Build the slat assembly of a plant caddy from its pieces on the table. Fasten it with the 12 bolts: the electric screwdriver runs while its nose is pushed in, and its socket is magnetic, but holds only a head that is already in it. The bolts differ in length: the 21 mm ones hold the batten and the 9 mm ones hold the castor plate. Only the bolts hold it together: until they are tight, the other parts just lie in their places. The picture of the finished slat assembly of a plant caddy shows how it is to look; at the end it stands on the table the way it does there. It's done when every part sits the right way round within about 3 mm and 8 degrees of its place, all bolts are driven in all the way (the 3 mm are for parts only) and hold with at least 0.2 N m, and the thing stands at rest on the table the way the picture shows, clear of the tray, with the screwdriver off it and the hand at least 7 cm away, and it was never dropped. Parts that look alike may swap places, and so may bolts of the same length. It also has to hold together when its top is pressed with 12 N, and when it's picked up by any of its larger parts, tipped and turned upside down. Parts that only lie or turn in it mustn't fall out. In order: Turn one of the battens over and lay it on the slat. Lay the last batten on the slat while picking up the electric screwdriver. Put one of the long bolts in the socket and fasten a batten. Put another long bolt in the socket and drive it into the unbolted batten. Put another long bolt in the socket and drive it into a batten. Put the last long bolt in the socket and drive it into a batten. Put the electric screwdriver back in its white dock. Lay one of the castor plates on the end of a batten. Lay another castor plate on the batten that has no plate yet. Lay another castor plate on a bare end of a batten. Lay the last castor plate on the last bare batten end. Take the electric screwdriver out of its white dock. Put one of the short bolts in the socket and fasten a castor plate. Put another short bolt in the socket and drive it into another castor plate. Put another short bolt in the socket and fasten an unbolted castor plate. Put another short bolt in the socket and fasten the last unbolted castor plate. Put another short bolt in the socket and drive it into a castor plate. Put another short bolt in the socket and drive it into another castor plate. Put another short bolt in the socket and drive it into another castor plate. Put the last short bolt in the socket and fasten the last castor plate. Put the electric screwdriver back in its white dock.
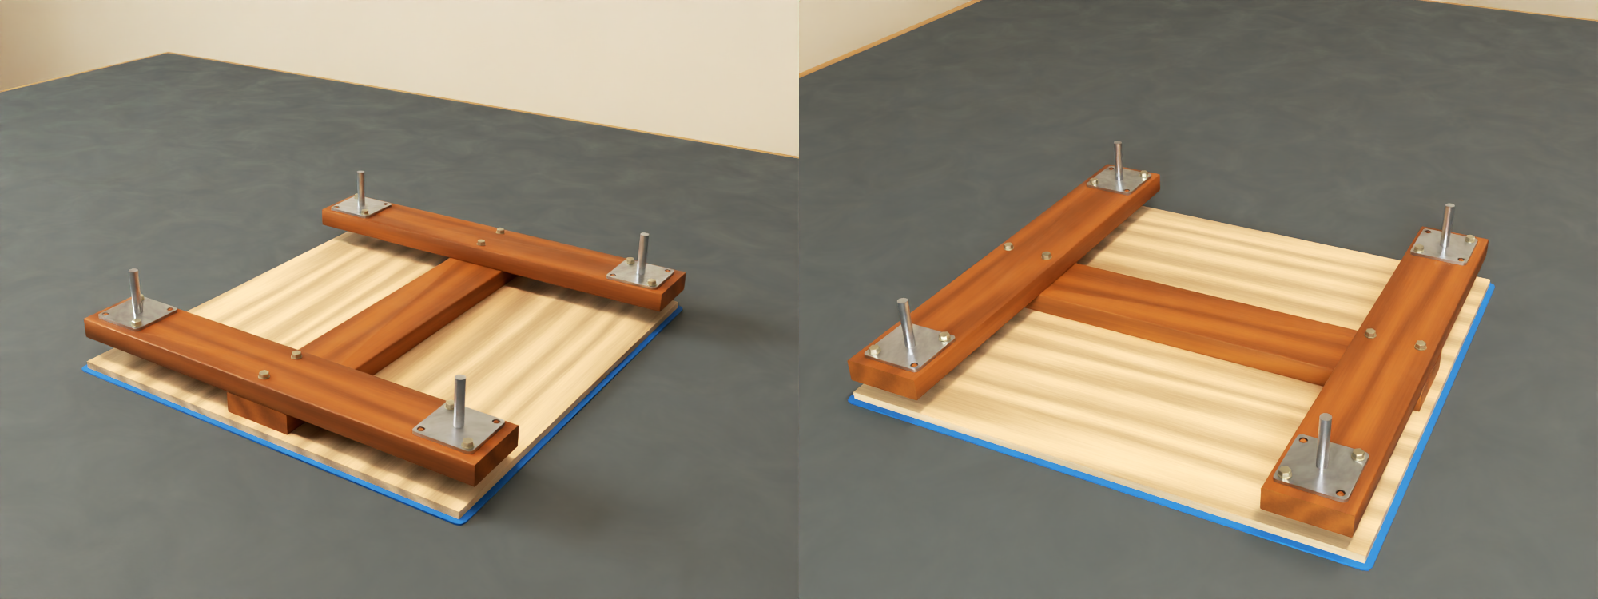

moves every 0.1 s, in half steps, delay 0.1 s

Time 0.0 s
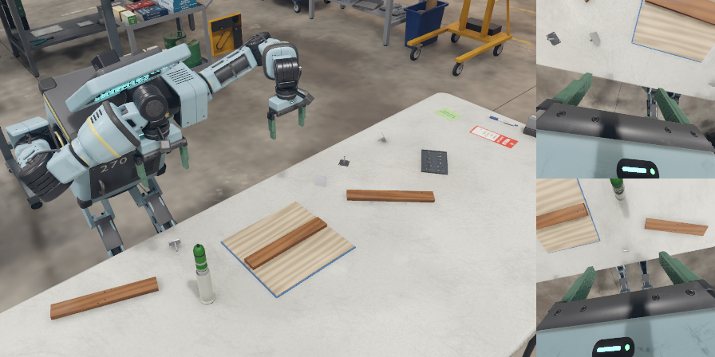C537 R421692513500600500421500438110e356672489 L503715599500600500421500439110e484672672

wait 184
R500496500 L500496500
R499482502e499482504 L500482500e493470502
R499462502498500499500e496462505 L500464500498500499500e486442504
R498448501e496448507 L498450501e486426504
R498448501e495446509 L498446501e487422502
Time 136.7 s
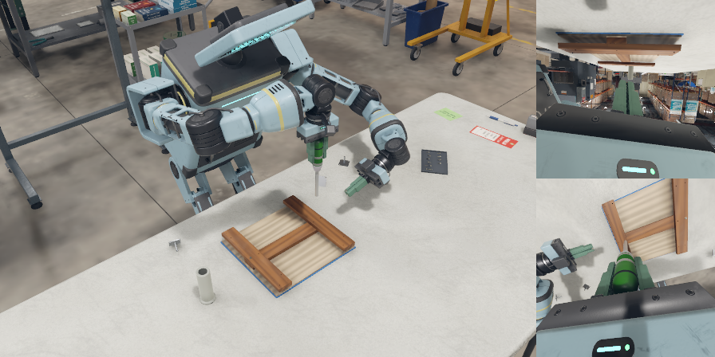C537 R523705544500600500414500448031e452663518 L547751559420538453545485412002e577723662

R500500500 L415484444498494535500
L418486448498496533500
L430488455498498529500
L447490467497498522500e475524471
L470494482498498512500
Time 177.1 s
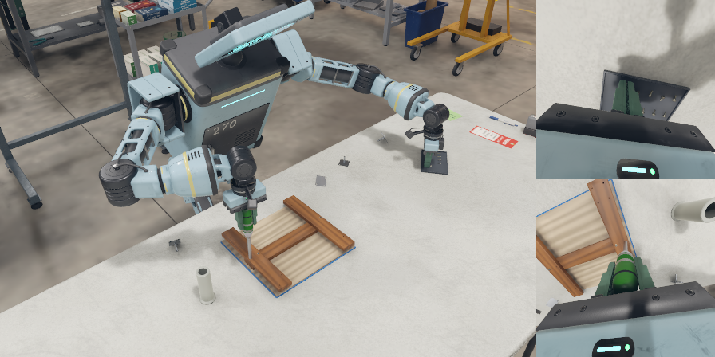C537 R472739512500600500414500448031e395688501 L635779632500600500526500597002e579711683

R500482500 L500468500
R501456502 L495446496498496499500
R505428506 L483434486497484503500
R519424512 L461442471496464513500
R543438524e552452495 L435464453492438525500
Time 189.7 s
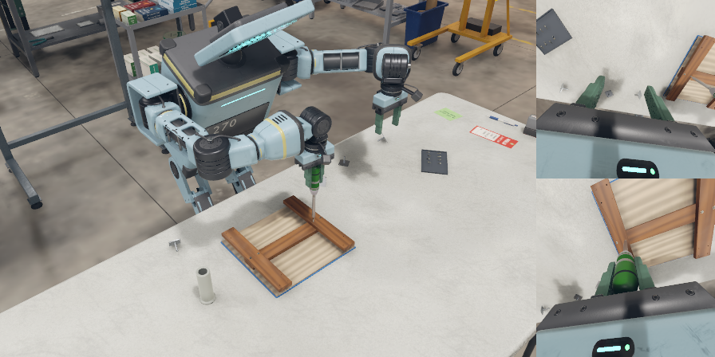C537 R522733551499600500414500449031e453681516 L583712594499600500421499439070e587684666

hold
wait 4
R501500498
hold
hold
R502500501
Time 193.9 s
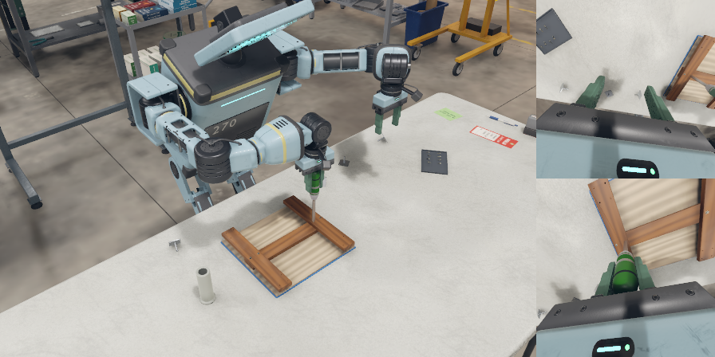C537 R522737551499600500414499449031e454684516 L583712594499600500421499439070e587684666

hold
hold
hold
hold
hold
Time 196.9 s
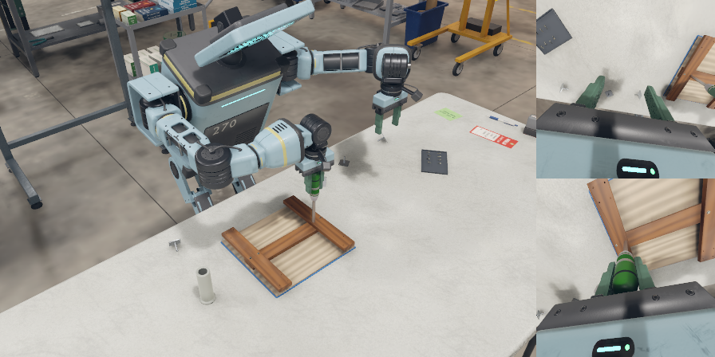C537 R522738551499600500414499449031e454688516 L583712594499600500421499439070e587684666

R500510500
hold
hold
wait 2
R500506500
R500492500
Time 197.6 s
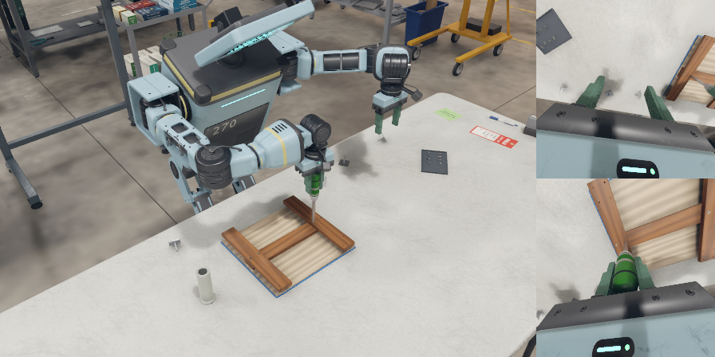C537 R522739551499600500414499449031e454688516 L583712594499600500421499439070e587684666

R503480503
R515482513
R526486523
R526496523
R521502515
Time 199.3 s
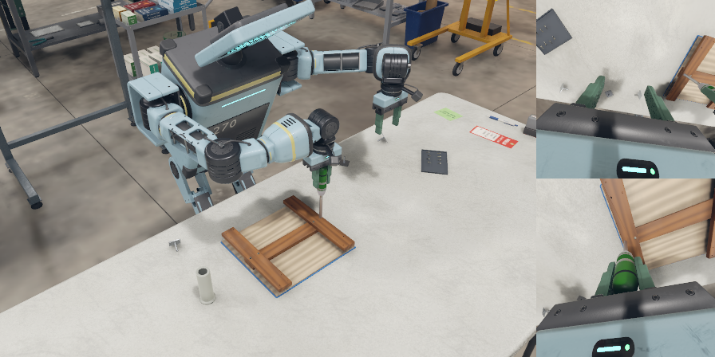C537 R528737555499600500414500449031e459687521 L583712594499600500421499439070e587684666

hold
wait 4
R500500500
R500506500
R500512500
R500516500
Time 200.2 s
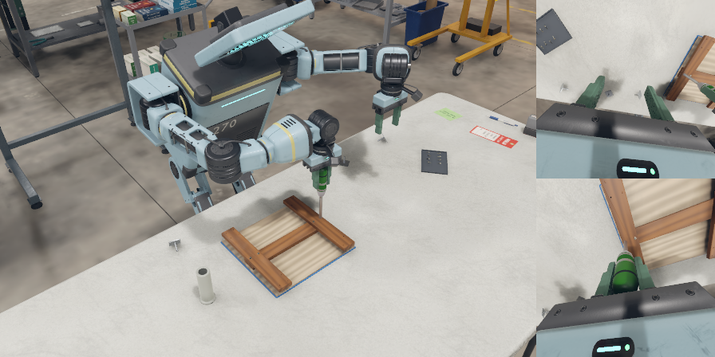C537 R528738555499600500414499449031e459688521 L583712594499600500421499439070e587684666

hold
R500508500
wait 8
R500510500
hold
hold
hold
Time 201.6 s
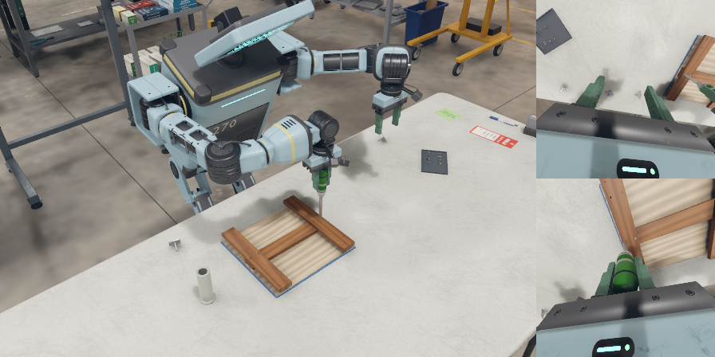C537 R528739555499600500414499449031e459688521 L583712594499600500421499439070e587684666

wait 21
R500508500
R500492500
R500470500
R500442500
R500414500
R495410494
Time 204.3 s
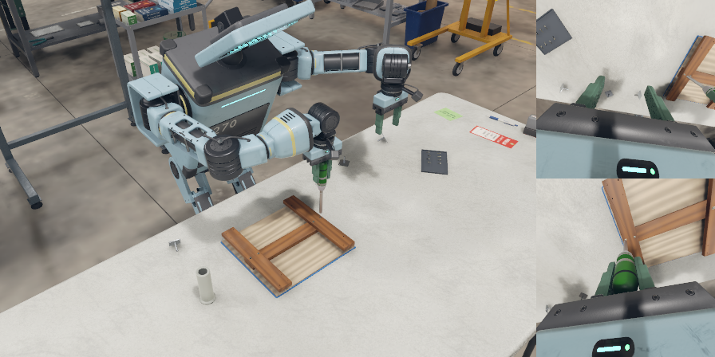C537 R528729555500600500414500449031e460685521 L584712594499600500421499439070e587685666

R489418488e489446495
R476432476500502500500e474442484
R463446465500506500500 Le500494500
R448464453500508500500
R438480443500508500500e433484460
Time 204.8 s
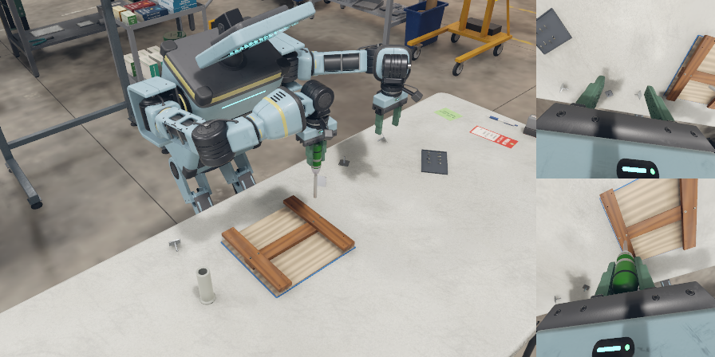C537 R523712550500600500413500450031e454671518 L583713594499600500421499439070e587685666

R431496437499510502500e423482459 Le501502498
R430492435500510500500
R428494436500510500500
R426488435500510500500e415496470
R426494433499510502500
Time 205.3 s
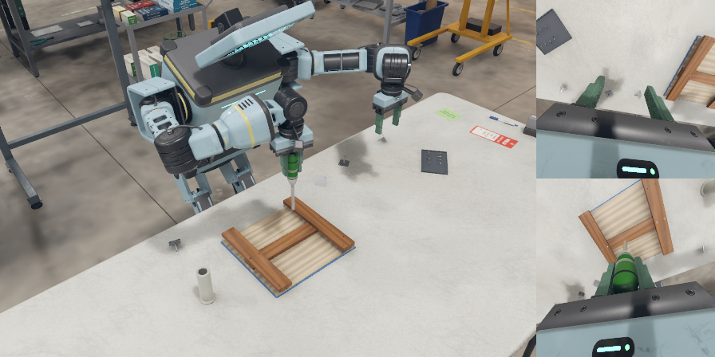C537 R503708531500600500409500459031e433668507 L584712594499600500421499439070e587684667

R426492433500510500500
R428490434500508500500
R427496431499508502500
R427496431500510500500e420504494
R427494431500510500500
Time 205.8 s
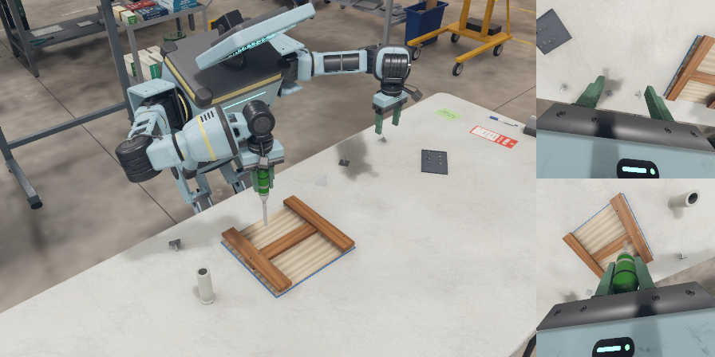C537 R483707512500600500405500467031e411670501 L583712594499600500421499439070e587685666

R426494433500510500500
R428496436499510502500
R428494436499510502500e434504509
R428494434500510500500
R426494433500510500500
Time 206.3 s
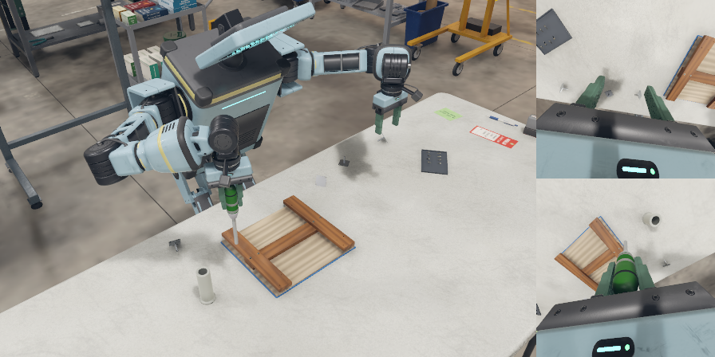C537 R463705494500600500403500477031e390672502 L583712594499600500421499439070e587685666

R426496435500510500500
R430492435498510499500
R433496438500508500500e460500513
R454512459500506500500 L500500500
R481528481
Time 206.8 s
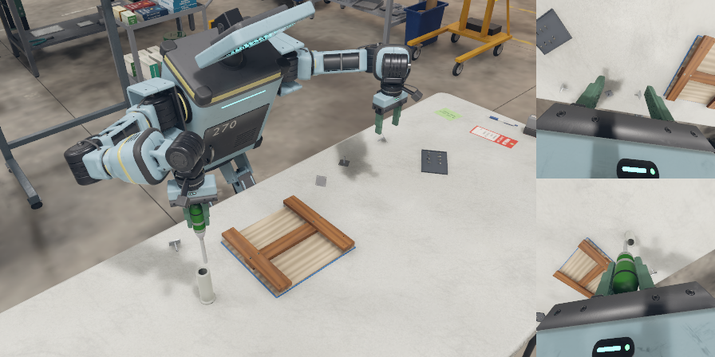C537 R444705476501600501401501485031e377674505 L583712594499600500421499439070e587684666

R497526497499500502500
R500508500
hold
hold
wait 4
R500504506
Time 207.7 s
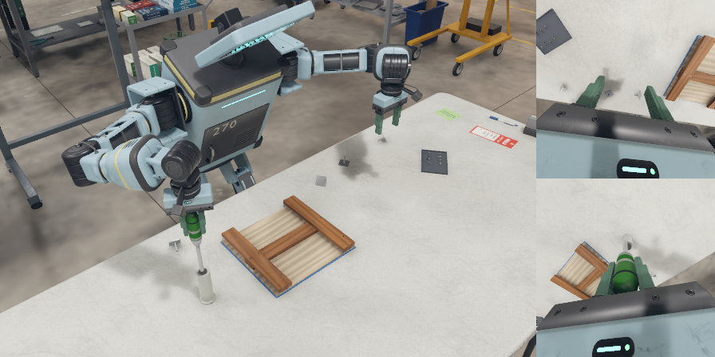C537 R442709475500600500401500486031e374675506 L583713594499600500421499439070e587684666

R495516522
R493532531
R495546530
R497558522
R499568510
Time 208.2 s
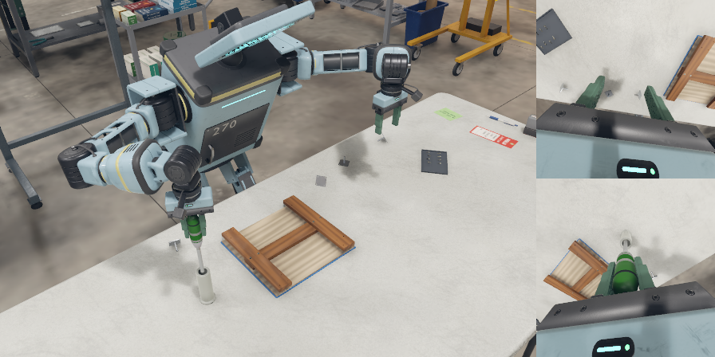C537 R441718481500600500401500486031e371678507 L583712594499600500421499439070e587684666

R499570502
R500570500
R499566502
R499554502e498510501
R500538500
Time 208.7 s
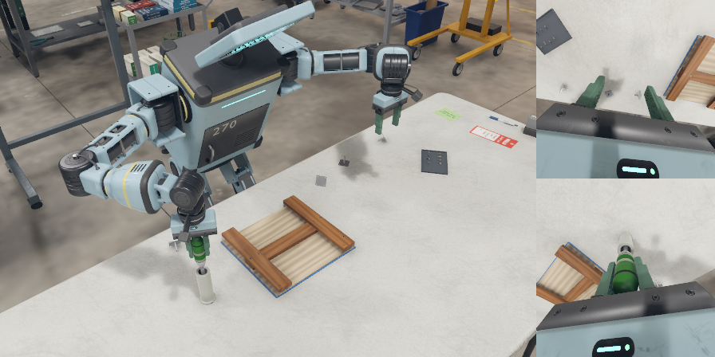C537 R441737482500600500401500486031e368684508 L583713594499600500421499439070e587684666

hold
hold
R500498500
hold
hold
R500502500
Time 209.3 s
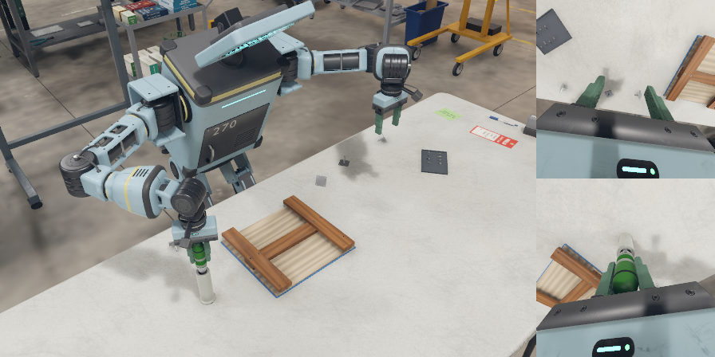C537 R441741482500600500401500486031e368685508 L583713594499600500421499439070e587684667

R500508500
R501510502
R501510502
R500510500
R500510500
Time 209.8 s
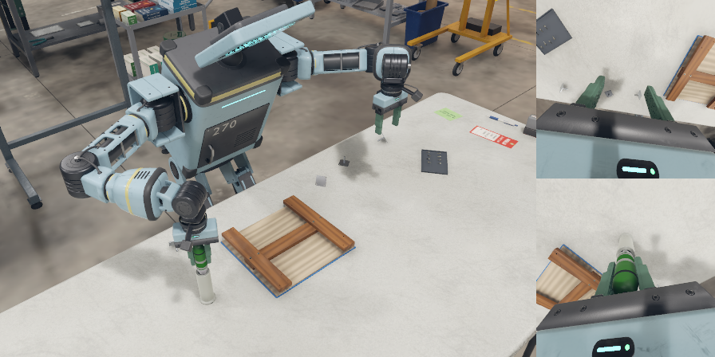C537 R441743482500600500401500486031e368685508 L583713594499600500421499439070e587684667

R500510500
R500510500
R501510498
R501498498
hold
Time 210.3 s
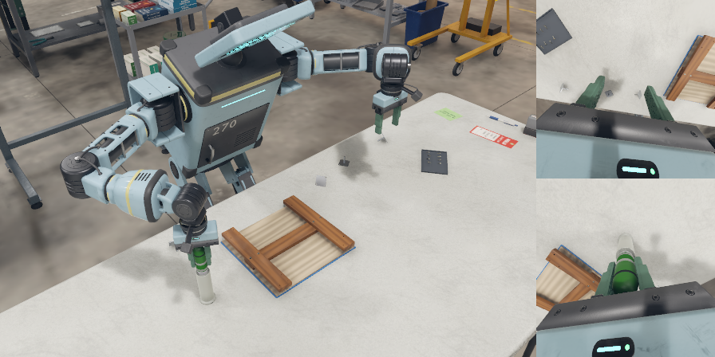C537 R441745482500600500401500486031e368686508 L583712594499600500421499439070e587684666

hold
hold
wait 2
R501500498500500500524
hold
hold
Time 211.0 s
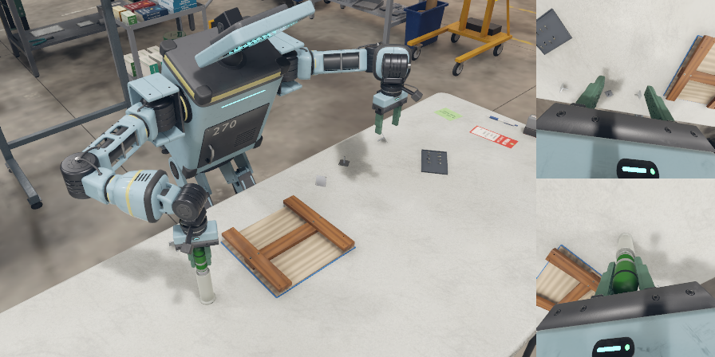C537 R441745482500600501401500486038e369686508 L583712594499600500421499439070e587684666

hold
hold
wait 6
R500498500500500500506
R500484500
R500464500500500500505
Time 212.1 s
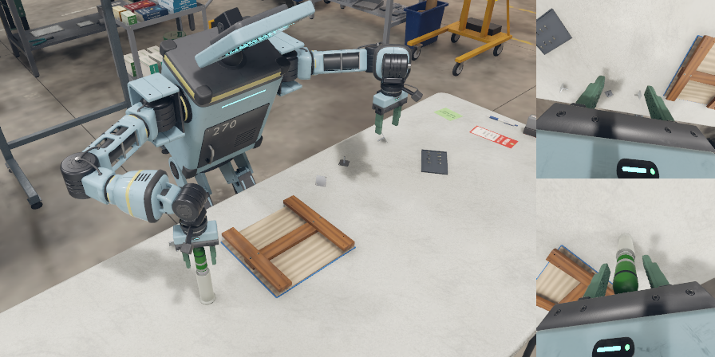C537 R441744482500600501401500486061e369686508 L583713594499600500421499439070e587684666

R500442500
R502426501500500500505
R502418501
R500420500
R498434499
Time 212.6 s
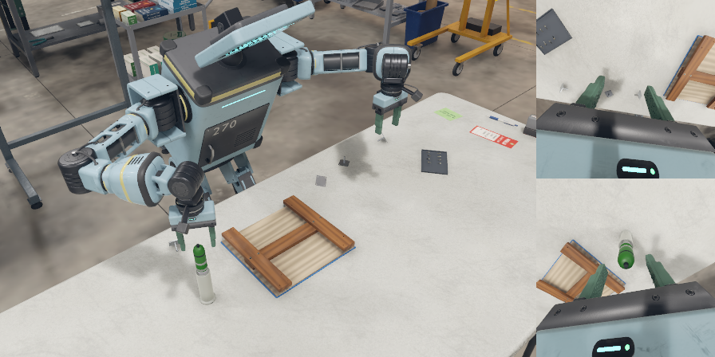C537 R441726482500600500401500486067e369682508 L583713594499600500421499439070e587684666

R498452499
R500474500
R500492500499500502506
R500500500
R500502500500500500500
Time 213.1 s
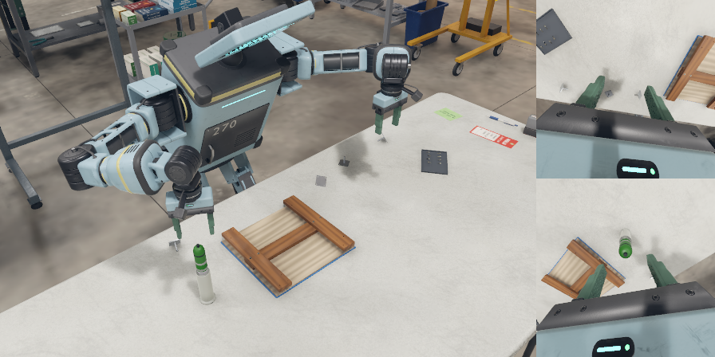C537 R441717482500600500401500486073e370679507 L583713594499600500421499439070e587684666

R500500500500500500497
hold
hold
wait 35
B498499500
B494494500
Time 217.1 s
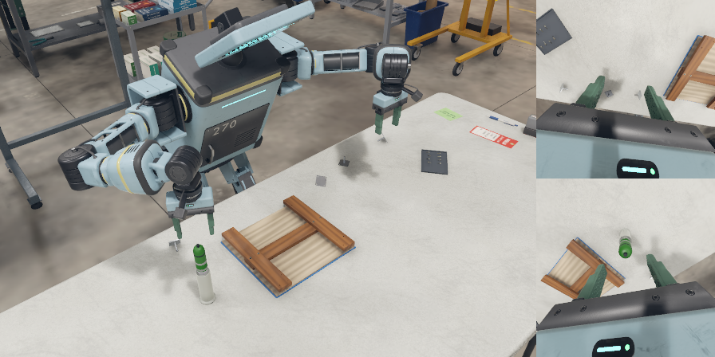C537 R441717482499600500401500486070e370679507 L583713594499600500421499439070e587684666

B488488500
B481482500
B475477500
B470472500
B467468500
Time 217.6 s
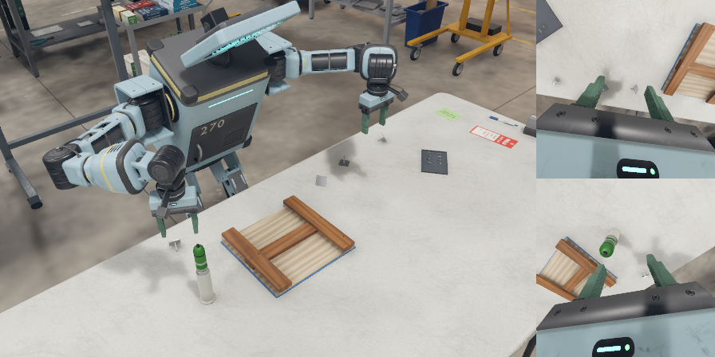C537 R431717484499600500401499486070e360679509 L573713595499600500421499439070e576684668

B464466500
B463466500
B464466500
B465467500
B468470500
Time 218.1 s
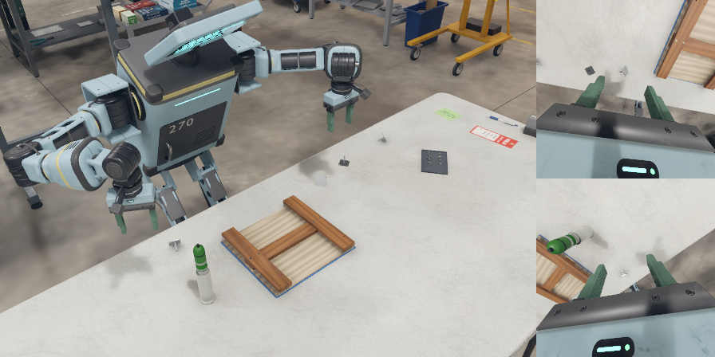C537 R401717488500600500401500486070e333679513 L544712600499600500421499439070e550684672

B471473500
B476477500
B481482500
B488488500
R504502499500500500500 B494495500
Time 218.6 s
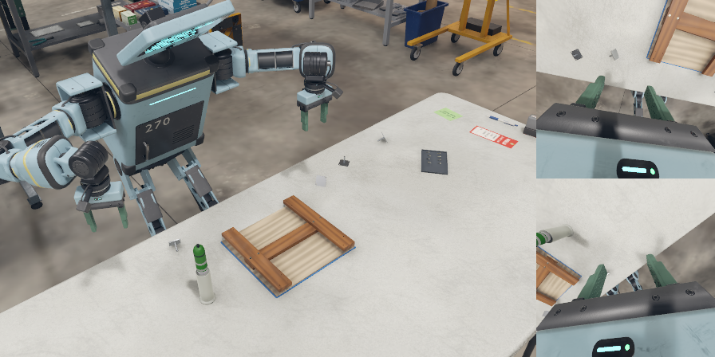C537 R383717491500600500401500486070e313679516 L526712603500600500421500439070e530684675

hold
hold
hold
hold
hold
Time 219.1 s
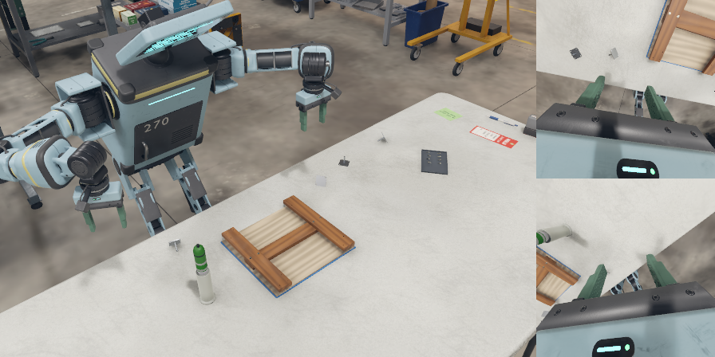C537 R382717491500600500401500486070e311679517 L524713603499600500421499439070e528684676

hold
hold
hold
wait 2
L505504506500498500503
L514516517500494500500e499494525
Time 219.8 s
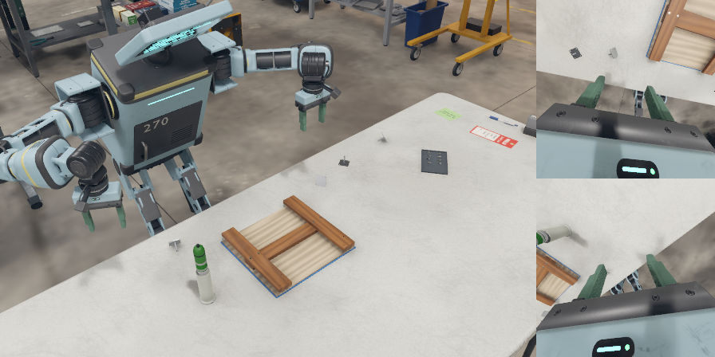C537 R382717491500600500401500486070e311679517 L524713603499600500421499439070e528684676

L525530529500488500497
L535544542500482500500
L543552551500476500493
L546558556500474500500
L546558556500476500500e486504560
